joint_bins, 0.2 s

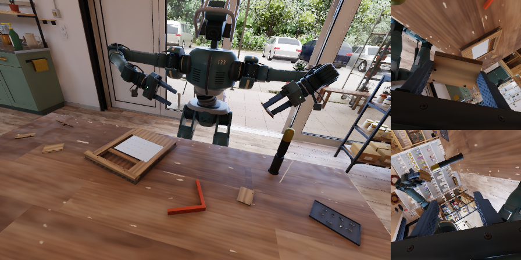R joints 109 70 -113 118 -21 45 20, 387 -119 276, -1 92 -39, -12 -38 -92, 60. L joints 116 80 -102 102 -44 85 64, 397 300 299, 1 -68 -73, 64 -56 53, 76. Torso joints 344. Base. Camera 1106 129 563, -85 -15 -51, -22 97 8

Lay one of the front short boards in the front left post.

118 120 130 130 163 113 160 138 130 123 115 144 150 95 91 160 127 128 128 128
